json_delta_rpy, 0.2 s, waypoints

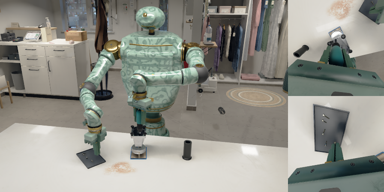R 550 -192 39, 0 1 -100, -94 34 0, 2. L 476 12 196, 0 0 -100, -50 -87 0, 34. Base. Camera 1554 244 735, -92 -18 -35, -19 98 0

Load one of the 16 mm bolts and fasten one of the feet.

{"right": {"position": {"x": -13.1, "y": 3.6, "z": 17.4}, "rotation": {"roll": 3.8, "pitch": 1.4, "yaw": -7.5}, "grip": 0.00}, "left": {"position": {"x": 0.5, "y": -0.1, "z": -5.5}, "rotation": {"roll": 0.1, "pitch": -0.1, "yaw": 0.0}, "grip": 0.22}, "base": {"forward": 0.0, "left": -0.2, "turn_left": 0.0}}
